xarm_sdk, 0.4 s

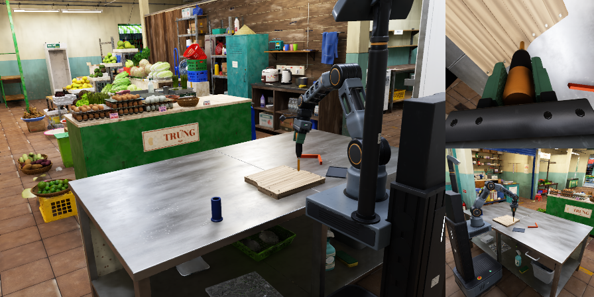R 530 -109 952, 8 18 -98, 91 -42 -1, 32. Base. Camera -700 1111 1415, 81 -51 -28, -54 -84 -4
arm.set_servo_cartesian([530.0, -109.3, 951.6, -179.7, -11.6, 65.1])
arm.set_gripper_position(291)
base.move(0.0, 0.0, 0.0)

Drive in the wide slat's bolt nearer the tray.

arm.set_servo_cartesian([474.5, -126.2, 969.1, -180.0, -11.5, 65.1])
arm.set_gripper_position(1)
